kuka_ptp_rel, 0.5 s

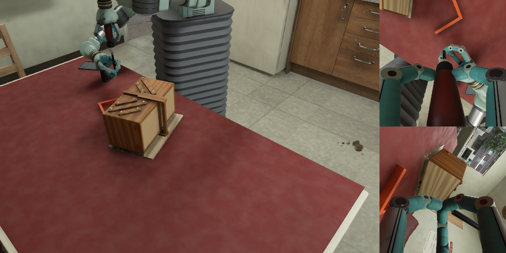R joints 56 5 -77 49 -61 80 55, 467 163 128, -39 90 -19, -8 18 98, 2, tips 0 -9 132, 7 4 131, -8 4 131. L joints 101 37 -93 110 -118 111 42, 464 161 287, 0 1 -100, 100 10 0, 25, tips 0 22 132, 18 -9 131, -17 -8 131. Torso joints 399. Base. Camera 634 1547 835, -29 -74 -61, -93 37 -1

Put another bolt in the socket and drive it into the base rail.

R: GRIP(9.6)
R: SET_thumb({thumb_x 0.0, thumb_y -1.3, thumb_z 0.1})
R: SET_index({index_x 1.6, index_y 0.7, index_z 0.6})
R: SET_middle({middle_x -1.6, middle_y 1.1, middle_z 0.6})
L: PTP_REL {A1 1.73, A2 -0.11, A3 0.37, A4 -0.49, A5 1.07, A6 1.35, A7 -0.99}
L: GRIP(10.4)
